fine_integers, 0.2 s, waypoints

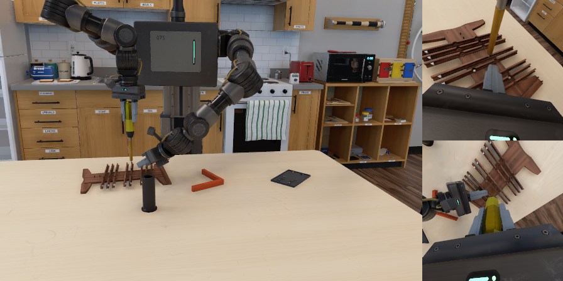R 420 -136 227, 1 0 -100, -30 -96 0, 29. L 428 -99 55, -37 -75 -55, -89 45 -1, 0. Base. Camera 1677 187 503, -96 -2 -27, -3 100 2
41997,-13568,22742,-31029,4684,-84,2863,42761,-9863,5484,11611,-19014,6418,0,0,0,0

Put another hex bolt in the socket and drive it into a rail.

39777,-13968,21086,-31048,4671,-18,0,42052,-10244,4541,11206,-19428,5913,0,-23,2,1
